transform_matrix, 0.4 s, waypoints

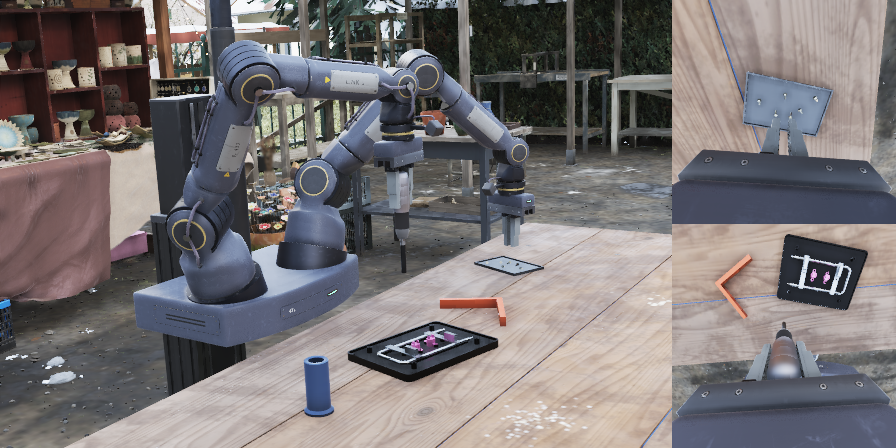R 371 46 259, 1 -1 -100, 0 -100 1, 35. L 373 546 64, -1 0 -100, -96 29 1, 10. Base. Camera 1277 -1398 583, -58 79 -21, 81 58 -6
right matrix: 1.000 0.002 0.006 0.371 0.002 -1.000 -0.006 0.046 0.006 0.006 -1.000 0.259; gripper: 0.035
left matrix: -0.285 -0.959 -0.007 0.373 -0.959 0.285 -0.001 0.546 0.003 0.006 -1.000 0.064; gripper: 0.010
base: 0.000 0.000 0.000

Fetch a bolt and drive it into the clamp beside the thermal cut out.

right matrix: 1.000 0.000 0.002 0.371 0.000 -1.000 -0.004 0.046 0.002 0.004 -1.000 0.260; gripper: 0.000
left matrix: -0.195 -0.981 -0.008 0.366 -0.981 0.195 -0.003 0.526 0.005 0.008 -1.000 0.036
